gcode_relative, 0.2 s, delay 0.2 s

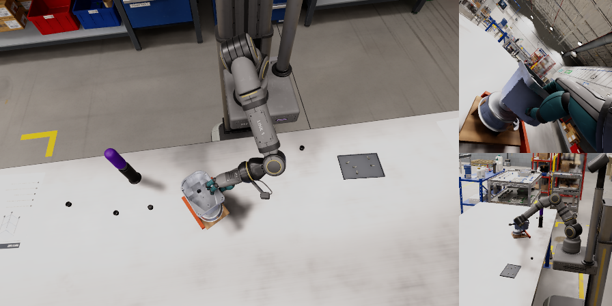R 490 -185 103, 4 -49 -87, 4 -87 49, 2, tips 14 32 104, 18 46 105, 4 48 104. Base. Camera 758 -137 870, -46 2 -89, 12 99 -4

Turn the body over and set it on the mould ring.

G91 G1 X1.3 Y-0.5 Z-0.2 A0.0 B0.0 C0.0 S0.3
